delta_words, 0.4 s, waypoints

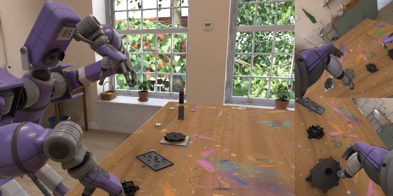R -120 412 510, -16 99 -6, 93 17 33, 49, tips 15 15 125, 24 79 126, 6 79 125, -10 41 66. L -113 134 825, 0 100 0, -95 0 32, 96, tips 15 12 123, 21 -106 124, 4 -106 125, -13 -107 122. Base. Camera 1256, 0 22 97, 100 1 0

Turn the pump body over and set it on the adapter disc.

R left 7 down 9 away 10 open 1t500500500i500500500m500500500r500500500 B500500500
